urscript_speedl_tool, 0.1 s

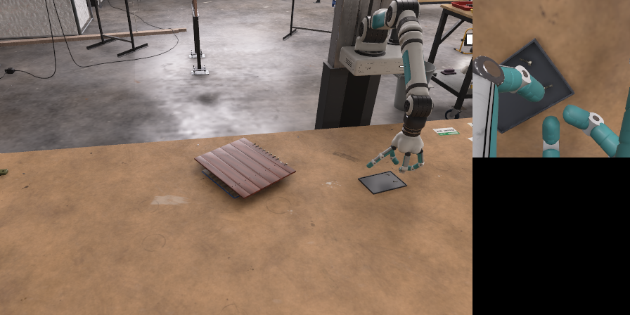R 605 803 1118, 1 100 0, 35 0 -94, 27, tips 0 -24 132, 113 -37 129, 12 16 133, -12 17 133, -113 -37 129. Base. Camera 864, 0 56 83, 100 0 0

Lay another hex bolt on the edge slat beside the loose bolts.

speedl(in_tool([-0.024, 0.010, 0.032, 0.01, 0.00, -1.18]), a=5)
rq_move(224)
set_thumb([0.000, 0.017, 0.000])
set_index([0.000, 0.000, 0.000])
set_middle([-0.013, -0.020, -0.002])
set_ring([0.012, -0.017, -0.005])
set_little([0.000, 0.000, 0.000])
set_base([0.000, 0.000, 0.00])
